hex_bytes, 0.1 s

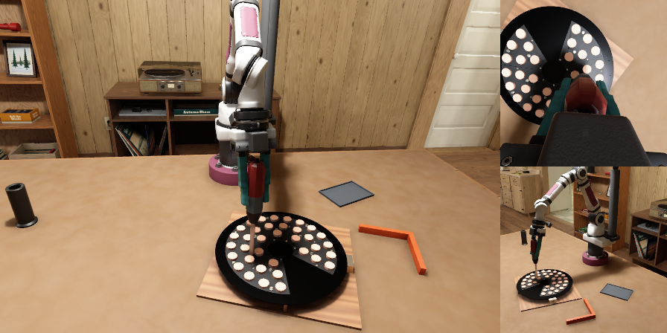R 25 342 533, 8 97 -25, -94 -1 -33, 32. Camera 520, 2 46 89, 100 -4 0

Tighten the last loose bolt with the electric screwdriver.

8018007E6800800800C09
